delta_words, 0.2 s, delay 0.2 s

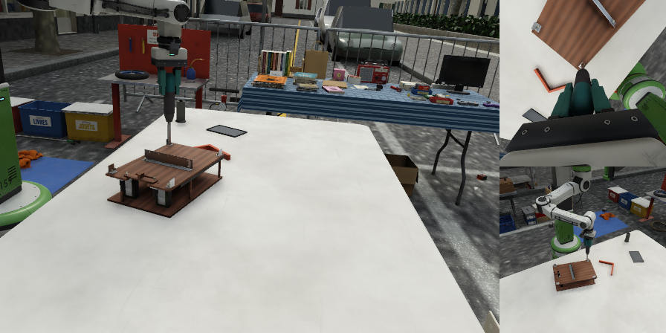R -225 252 1237, -1 100 1, -87 0 -49, 33. Base. Camera 1266, 2 36 93, 100 -7 0

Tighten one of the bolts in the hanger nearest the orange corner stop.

R up 5 tipaway 0 close 33
